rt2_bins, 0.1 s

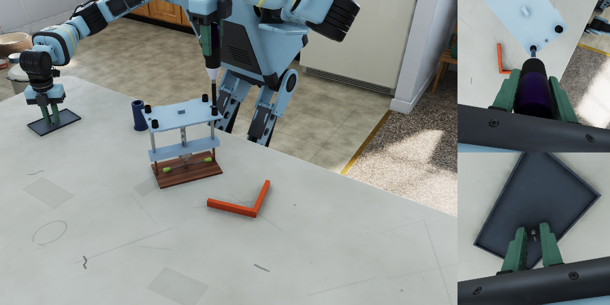R 626 -280 18, 0 0 -100, -71 70 0, 18. L 458 309 373, 0 -2 -100, -98 -19 0, 37. Base. Camera 1160 980 762, -61 -54 -58, -66 75 -1

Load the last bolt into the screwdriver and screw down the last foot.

0 130 130 132 128 128 128 210 128 128 128 128 128 128 253 128 128 128
